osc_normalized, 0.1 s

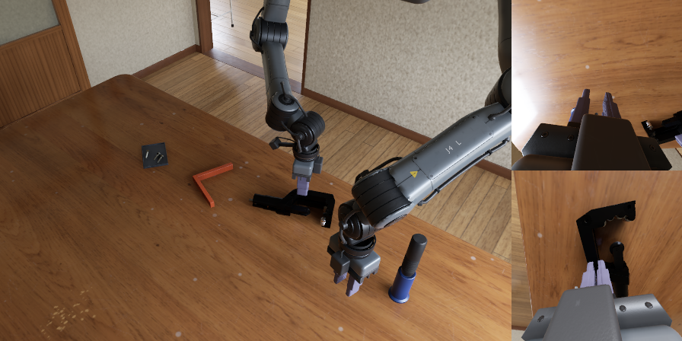R 279 -20 819, 0 1 -100, 92 39 0, 7. L 511 245 879, 0 0 -100, -29 -96 1, 27. Base. Camera 1039 431 1664, -58 -47 -66, -63 78 0

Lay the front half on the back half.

[0.000, 0.000, 0.000, 0.000, 0.000, 0.000, 1.00, 0.000, 0.000, 0.000, 0.000, 0.000, 0.000, 0.43, 0.000, 0.000, 0.000]
